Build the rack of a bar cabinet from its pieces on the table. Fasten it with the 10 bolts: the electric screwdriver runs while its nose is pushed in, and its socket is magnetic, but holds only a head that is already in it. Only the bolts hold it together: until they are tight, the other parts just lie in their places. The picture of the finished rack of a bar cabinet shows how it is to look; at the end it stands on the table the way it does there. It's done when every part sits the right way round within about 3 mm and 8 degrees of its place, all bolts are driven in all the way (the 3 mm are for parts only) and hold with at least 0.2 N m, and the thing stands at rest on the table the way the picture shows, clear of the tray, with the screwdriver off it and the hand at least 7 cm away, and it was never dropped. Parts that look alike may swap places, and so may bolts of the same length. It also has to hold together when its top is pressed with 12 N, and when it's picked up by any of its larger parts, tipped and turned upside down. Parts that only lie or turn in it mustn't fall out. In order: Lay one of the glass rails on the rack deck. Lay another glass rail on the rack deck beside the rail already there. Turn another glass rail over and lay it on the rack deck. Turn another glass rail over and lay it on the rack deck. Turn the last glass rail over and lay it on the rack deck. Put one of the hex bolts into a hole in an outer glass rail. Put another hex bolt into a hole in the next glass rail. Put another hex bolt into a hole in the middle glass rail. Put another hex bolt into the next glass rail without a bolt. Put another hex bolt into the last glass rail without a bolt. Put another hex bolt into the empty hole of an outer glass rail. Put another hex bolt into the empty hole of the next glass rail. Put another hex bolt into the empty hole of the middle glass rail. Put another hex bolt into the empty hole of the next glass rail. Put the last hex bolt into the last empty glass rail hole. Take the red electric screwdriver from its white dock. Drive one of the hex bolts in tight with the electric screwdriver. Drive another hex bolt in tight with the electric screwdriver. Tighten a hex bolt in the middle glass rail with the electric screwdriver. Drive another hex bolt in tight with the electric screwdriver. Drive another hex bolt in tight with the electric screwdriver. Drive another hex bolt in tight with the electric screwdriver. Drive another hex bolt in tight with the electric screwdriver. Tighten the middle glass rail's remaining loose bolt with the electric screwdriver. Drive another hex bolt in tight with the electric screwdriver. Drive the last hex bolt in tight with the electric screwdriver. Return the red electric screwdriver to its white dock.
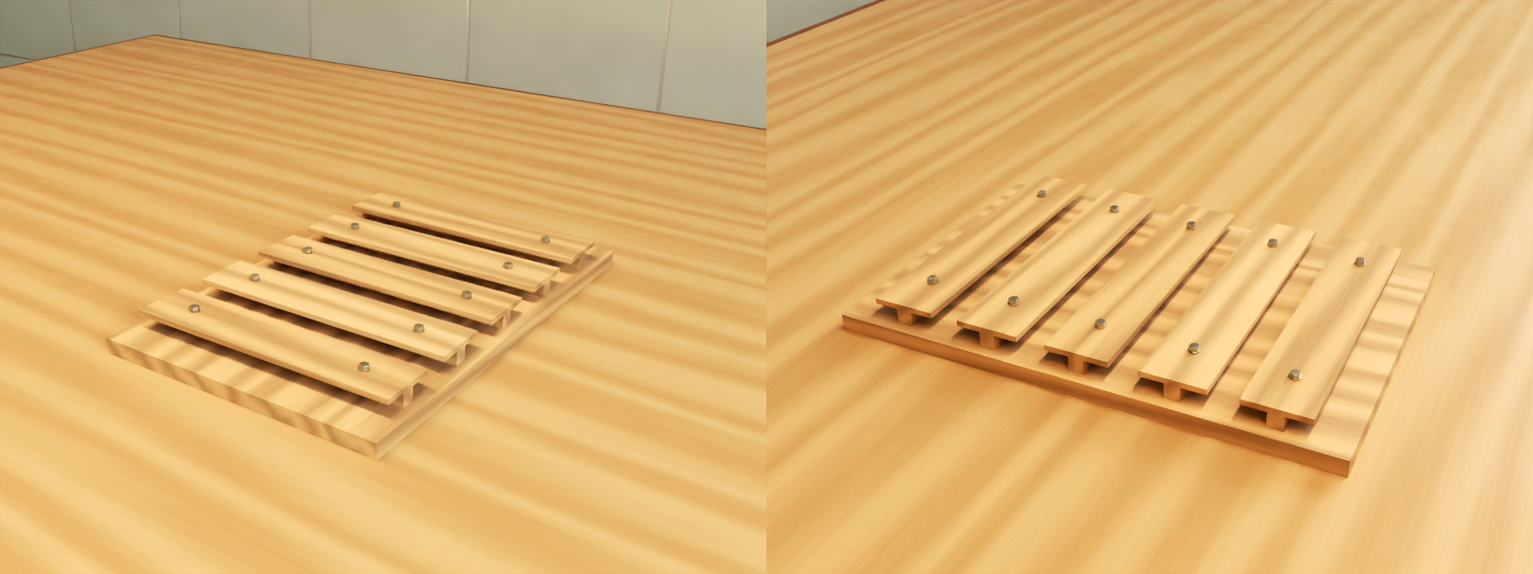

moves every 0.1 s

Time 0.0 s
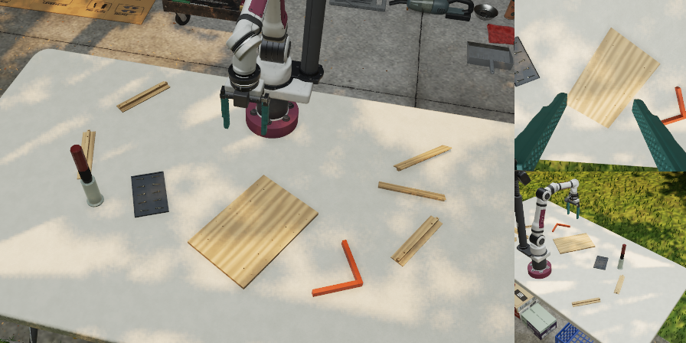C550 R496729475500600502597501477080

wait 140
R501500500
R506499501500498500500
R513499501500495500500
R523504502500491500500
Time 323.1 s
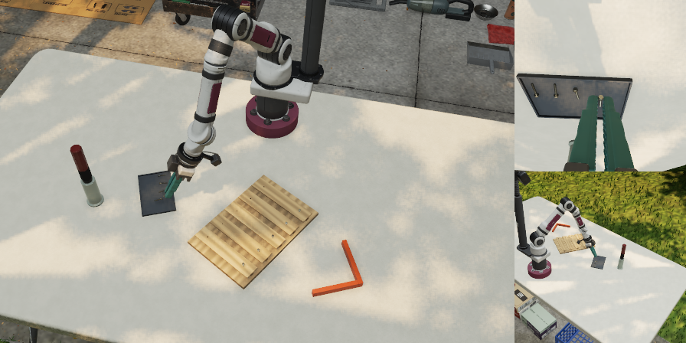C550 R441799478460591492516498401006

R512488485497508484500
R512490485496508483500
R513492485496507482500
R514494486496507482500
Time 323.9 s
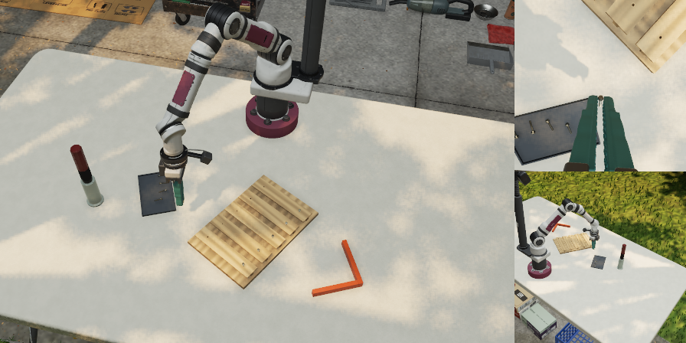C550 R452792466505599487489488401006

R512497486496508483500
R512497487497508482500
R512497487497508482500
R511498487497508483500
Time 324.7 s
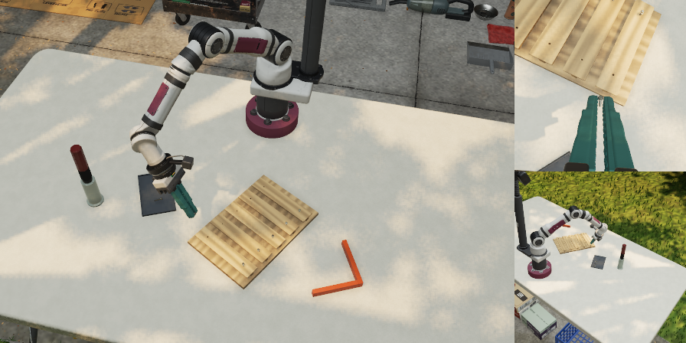C550 R461790455546584473462492408006

R512501487496509483500
R511502487496509483500
R511504487497508483500
R511506488497507484500
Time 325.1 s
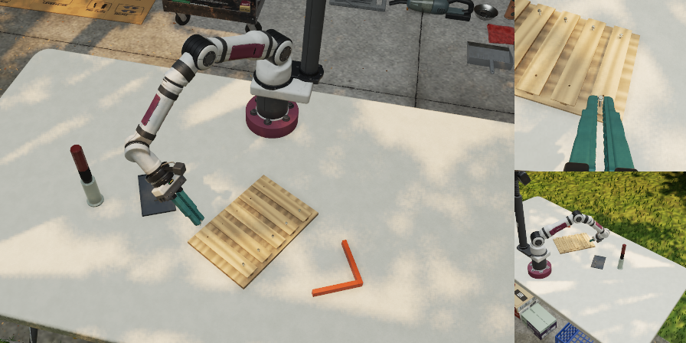C550 R466791449562569463450498414006

R510507489497507485500
R508509492498506489500
R505510495499504494500
R502509498499502497500
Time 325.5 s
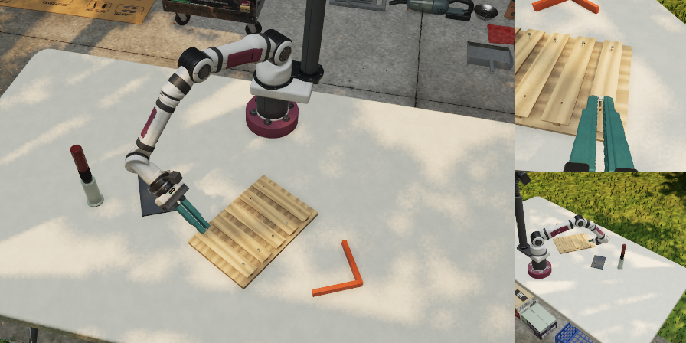C550 R469794445569558456443505418006

R501508499
hold
hold
hold
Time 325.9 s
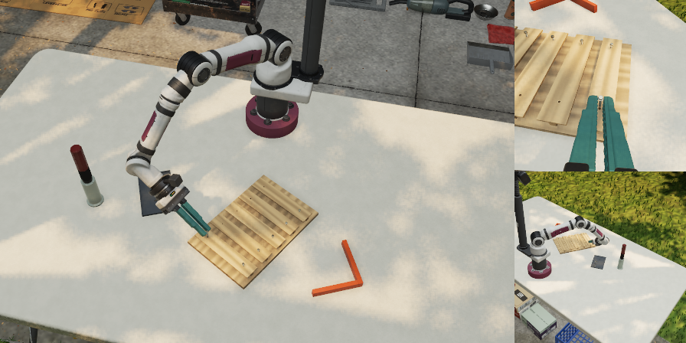C550 R469796445569557455443505418006

hold
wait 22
R500502500
R499503500
R500503500
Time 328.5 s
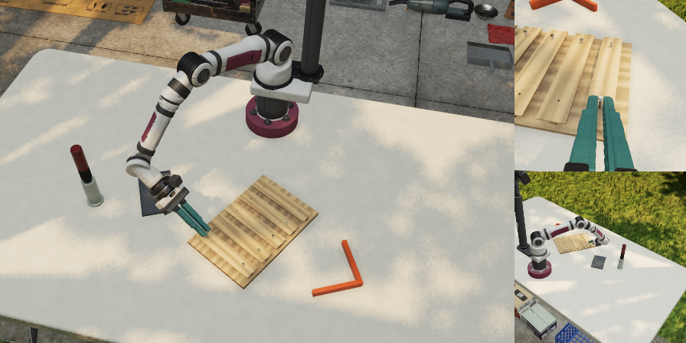C550 R469797445569557455443505418006

R500502501
R501502500
R500502500
R500502500
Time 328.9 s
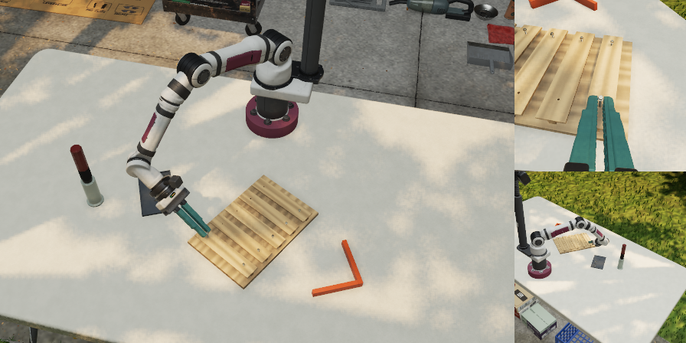C550 R469798445569557455443505418006

R500502501
R500502500
R500502500
hold
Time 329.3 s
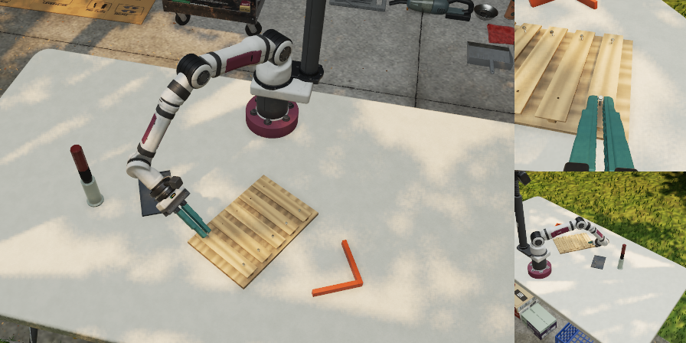C550 R469799445569557455443505418006

R500501500500500500514
R500500500500500500508
hold
hold
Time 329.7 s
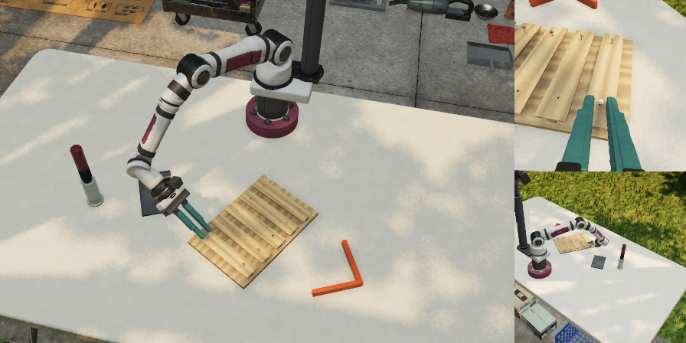C550 R469799445569557455443505418014

hold
hold
hold
hold
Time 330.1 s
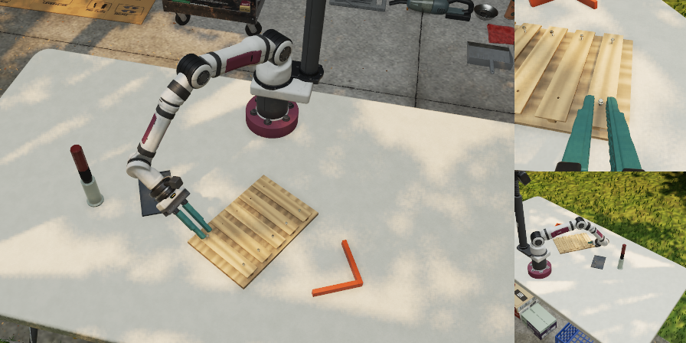C550 R469799445569557455443505418014

hold
hold
hold
hold
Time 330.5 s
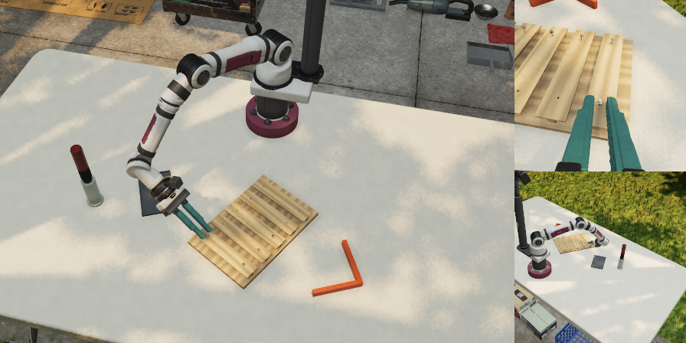C550 R469799445569557455443505418014

hold
hold
hold
hold
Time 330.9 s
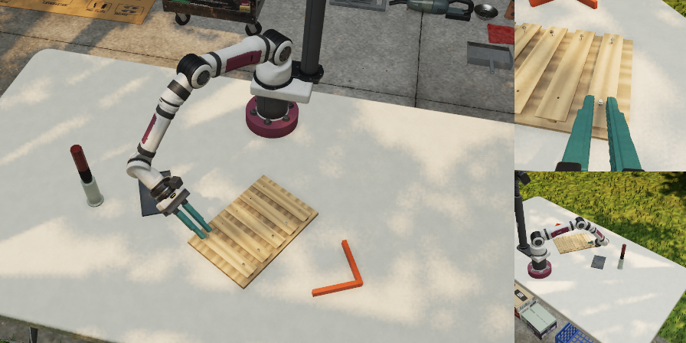C550 R469799445569557455443505418014

hold
hold
hold
hold
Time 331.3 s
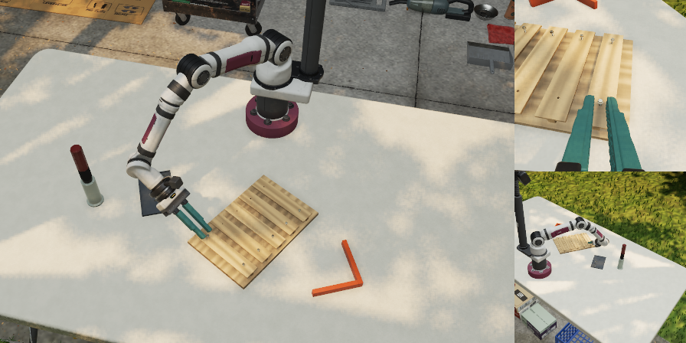C550 R469799445569557455443505418014

hold
hold
hold
hold
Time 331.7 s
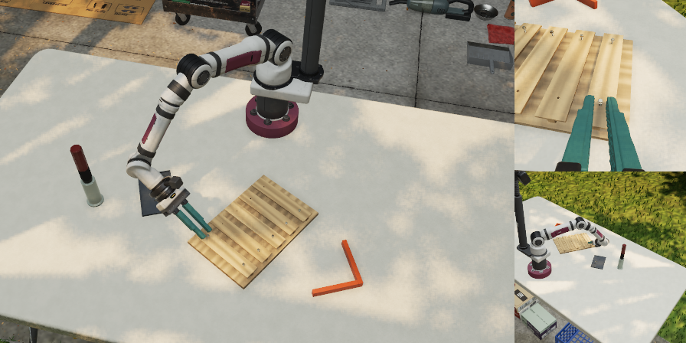C550 R469799445569557455443505418014

R499494500
R498488501500500501500
R494486505501497506500
R490487509502494512500
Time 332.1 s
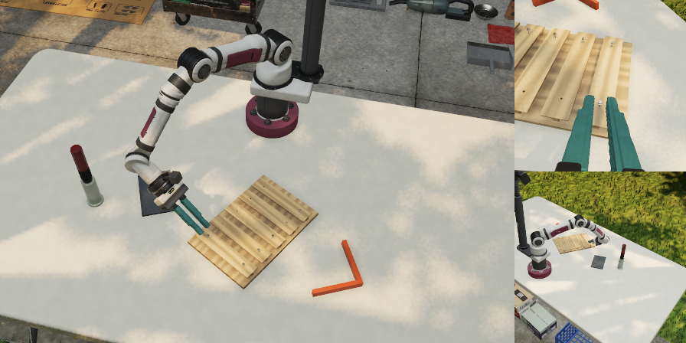C550 R468794447567561457445502417014

R487490512503492516500
R485493513503492517500
R485496513503491517500
R486498514503491517500
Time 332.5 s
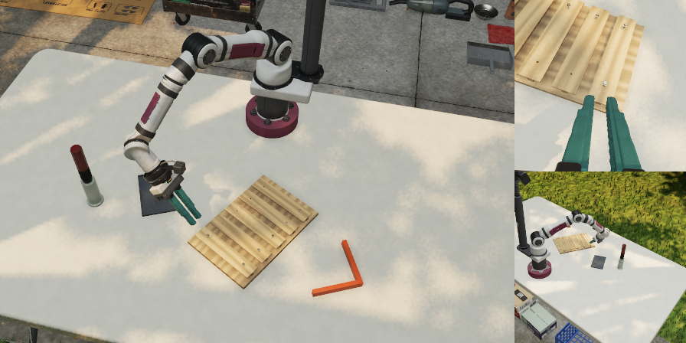C550 R462792452554577467456493411014

R486499514503491518500
R486500514504492518500
R485501513504492517500
R485502513503491517500
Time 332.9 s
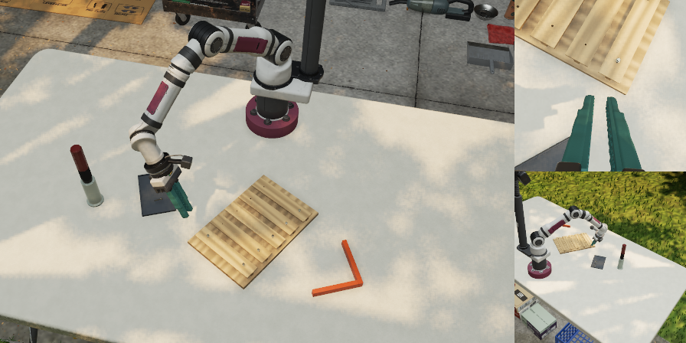C550 R457791457539589475467488406014

R485502513503491518500
R486502513503491518500
R486502514504492518500
R485502514504492517500
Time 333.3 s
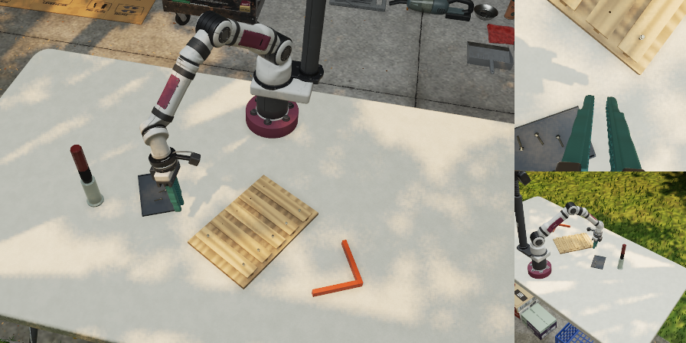C550 R450793464515597483484486402014

R485503513503492517500
R485504513503491518500
R485504514504492518500
R485505514504492518500
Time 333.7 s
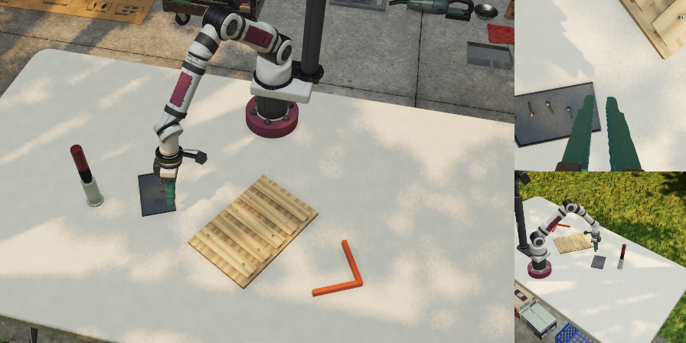C550 R444794469492599488500488401014

R485505514503492518500
R485505514503492518500
R486506514503492517500
R486508515504492517500
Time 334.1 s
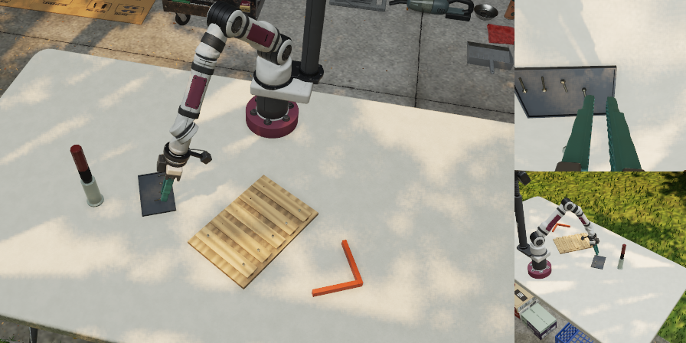C550 R438797475469594490514494401014

R487510514504493516500
R488511511503493515500
R492511506501495510500
R496509502500498505500
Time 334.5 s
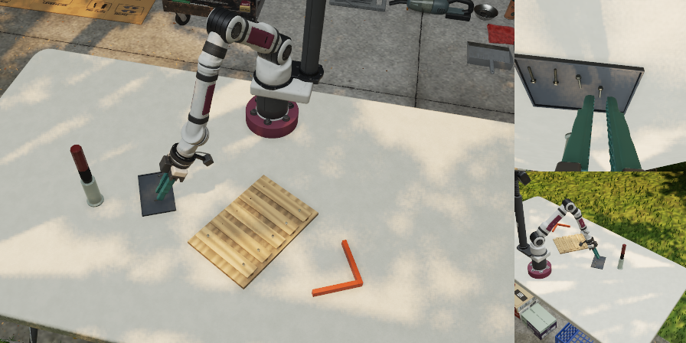C550 R435801479454588489523500403014

R498506501500500502500
hold
R500500500
hold
hold
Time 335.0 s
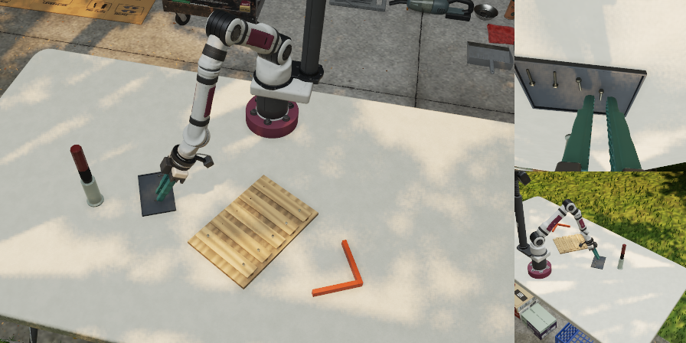C550 R434802479453588489523500403014

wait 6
R500501500
R499503500
R499505500
R499505500
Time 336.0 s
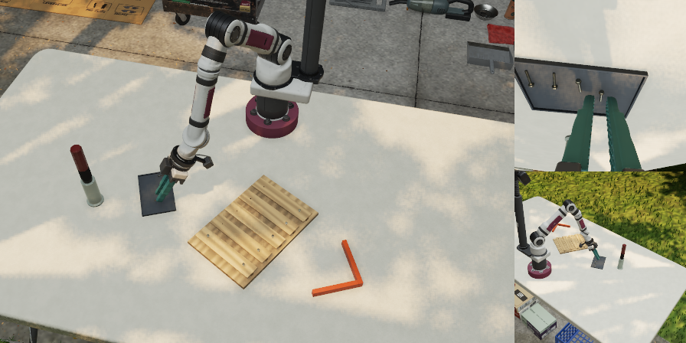C550 R434804479453588489523500403014

R500505500
R501504500
R501503500
R500501500
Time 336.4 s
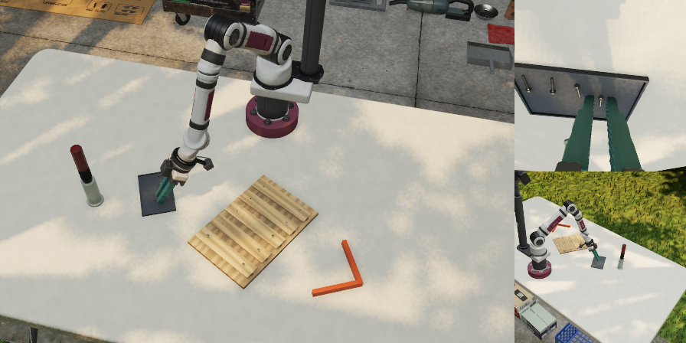C550 R434805479453588489523500403014

hold
R500500500500500500486
hold
R500500500
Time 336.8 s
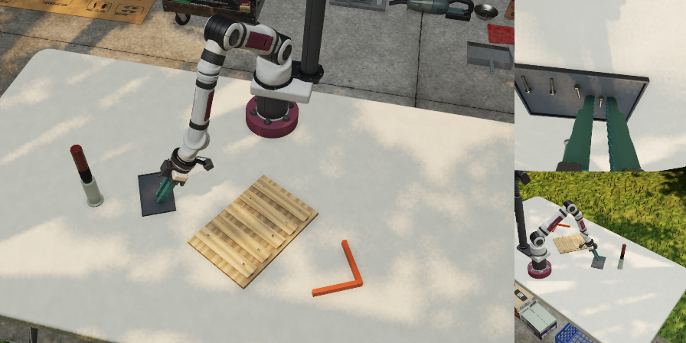C550 R434805479453588489523500403007

hold
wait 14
R500499500
R500494499
R501488499500501498500
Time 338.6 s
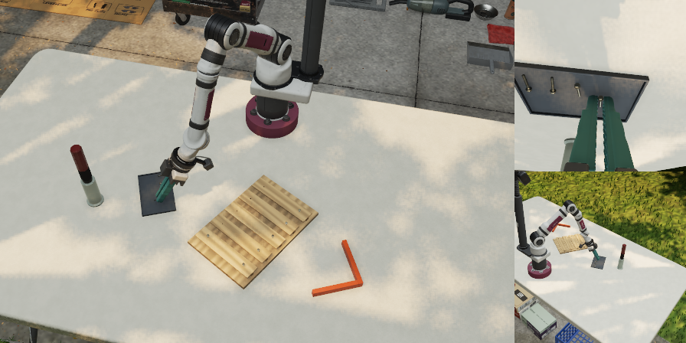C550 R434804479453588489523500403006

R507484498500503493500
R513483495500505488500
R518485491499506484500
R520488489498507482500
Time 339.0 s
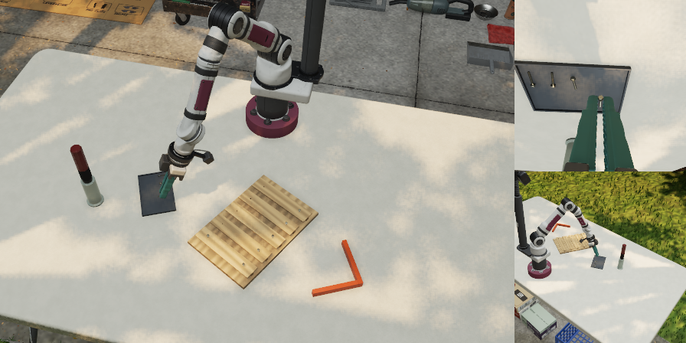C550 R439797477466594492516497401006

R521491489498507481500
R522492489499507480500
R523494489499506480500
R522495489498506480500
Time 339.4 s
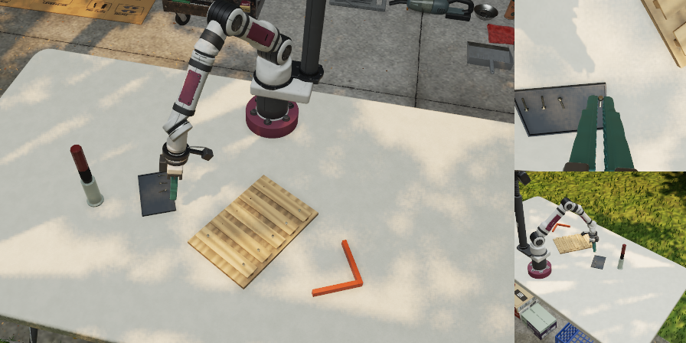C550 R447794472491599492505492400006

R522495490498507481500
R521495490498507481500
R520496490498507481500
R519496490499507480500
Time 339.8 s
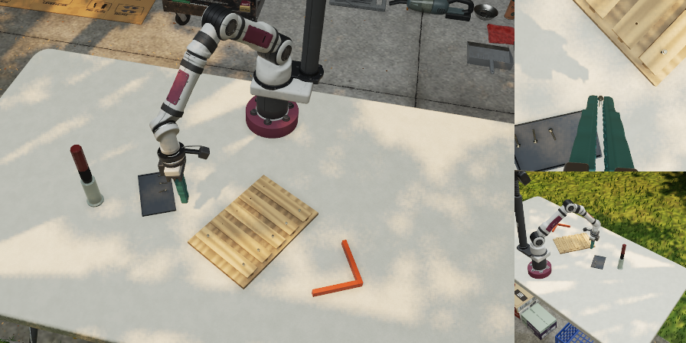C550 R455791468516598489493490401006

R519497490499507481500
R519498490499508481500
R520498490498508481500
R520498491498507481500
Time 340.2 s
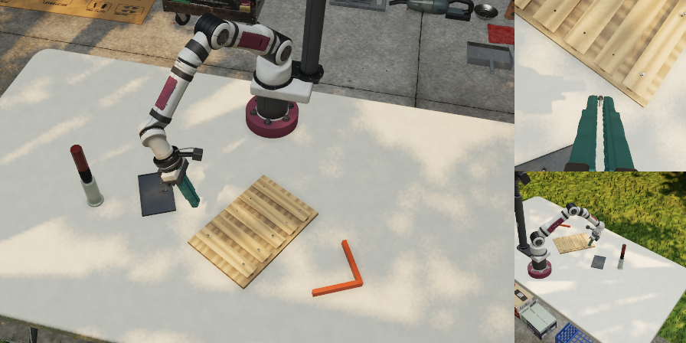C550 R462790464538591485481492402006

R519499492499507481500
R519501491499507481500
R520503490498507481500
R520503491498507482500
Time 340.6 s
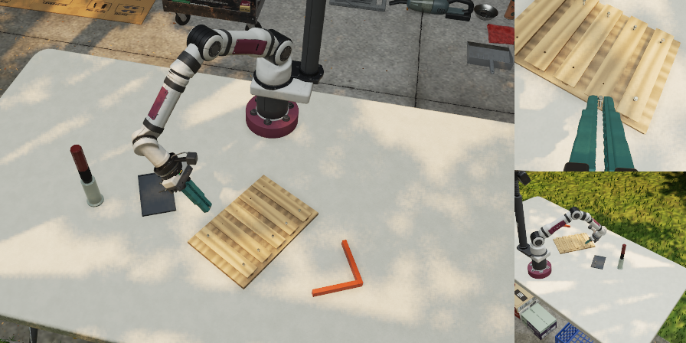C550 R471790460561576478469497405006

R518505491499507482500
R516507492499507483500
R513509494499506487500
R509510497499504492500
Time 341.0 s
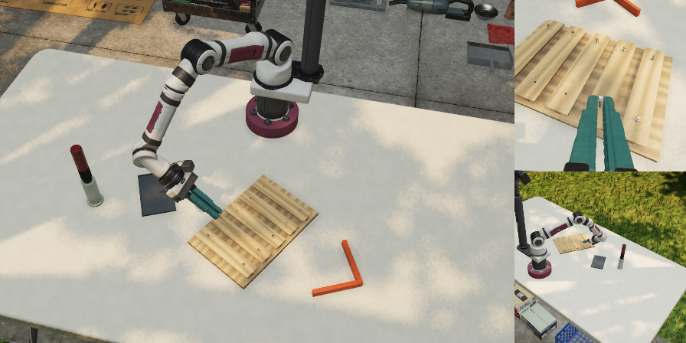C550 R478793456575560470460504409006

R504509498499502496500
R501508499
R500505500500500500500
hold
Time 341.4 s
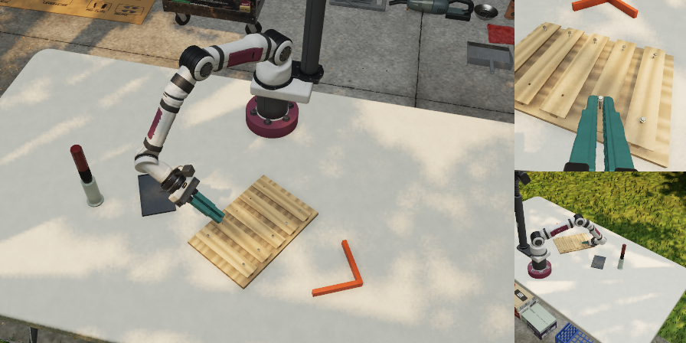C550 R479796456576556468458505409006

hold
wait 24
R500501500
R500502499
R500503499
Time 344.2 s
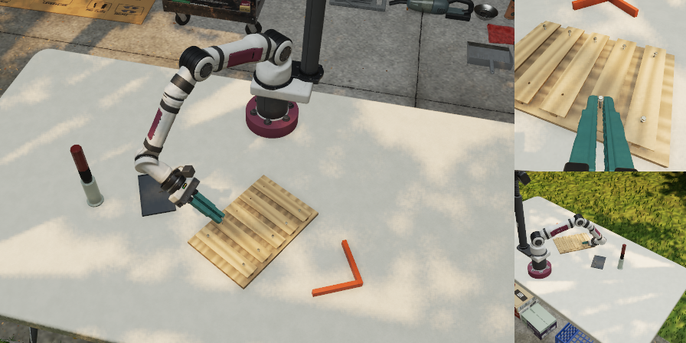C550 R479797456576557468459505409006

R500503500
hold
R500501500
R500501500
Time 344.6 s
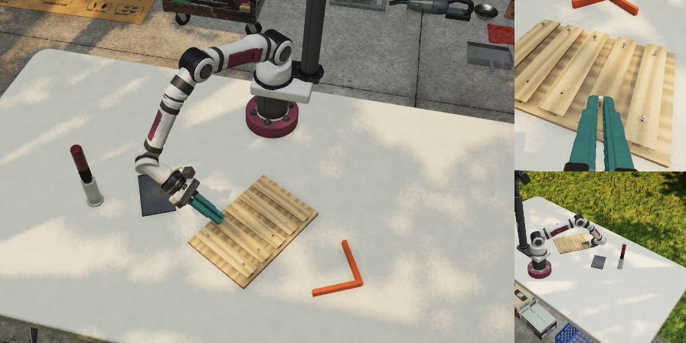C550 R479798456576557468459505409006

R500502500
R500502500
R500503500
hold
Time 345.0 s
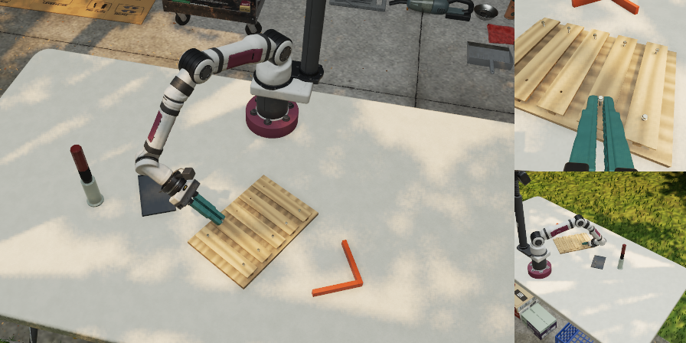C550 R479799456576557468459505409006

R500501500500500500514
R500500500500500500508
hold
hold
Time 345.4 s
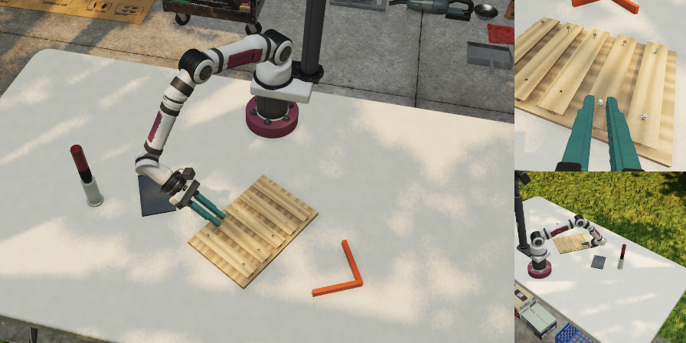C550 R479799456576557468459505409014

hold
hold
hold
hold
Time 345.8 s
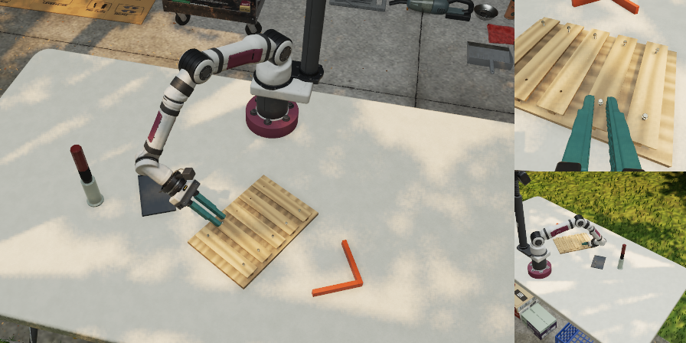C550 R479799456576557468459505409014

hold
hold
hold
hold
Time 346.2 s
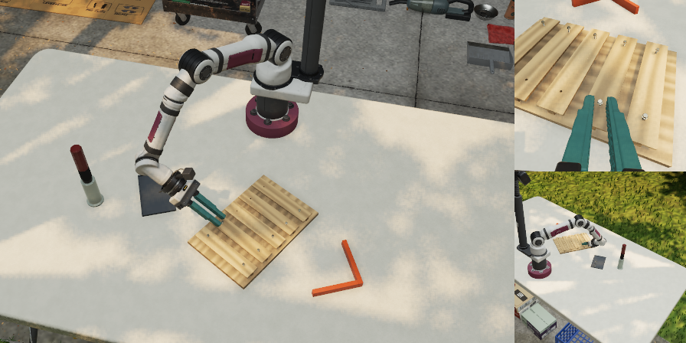C550 R479799456576557468459505409014

hold
hold
hold
hold
